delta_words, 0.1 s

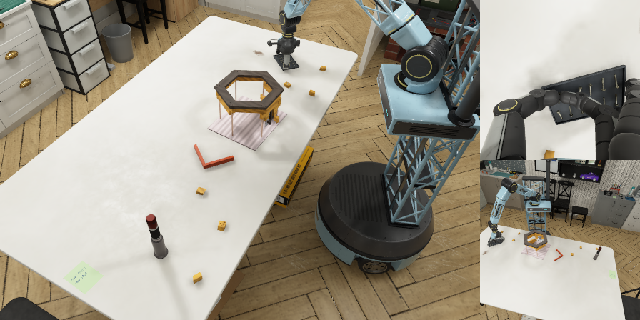R 243 1145 1756, 0 100 4, 1 -4 100, 0, tips 0 -13 158, 30 119 162, 0 10 160, -30 119 162. Base. Camera 1154, 0 73 68, 100 0 0

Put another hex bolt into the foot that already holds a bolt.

R right 0t500502499i500493505m500496498r500495503
